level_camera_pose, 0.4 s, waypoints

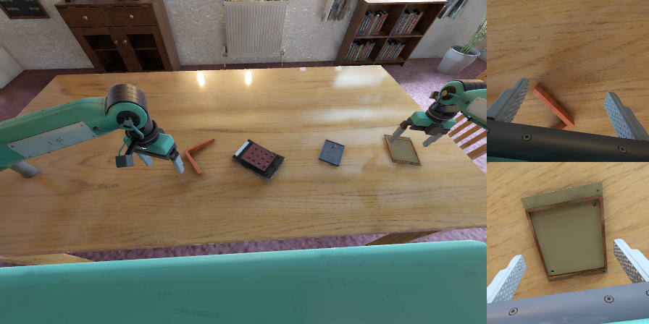R 634 531 479, 0 100 0, 98 0 -18, 110. L -235 453 313, 1 100 0, -96 1 27, 96. Base. Head -3 54. Camera 586, 0 81 58, 100 0 0
R658633370500600500598500482110 L441613328501600500404501527096 B500500500 E500500

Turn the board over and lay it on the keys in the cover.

R661638376499600504599502483110
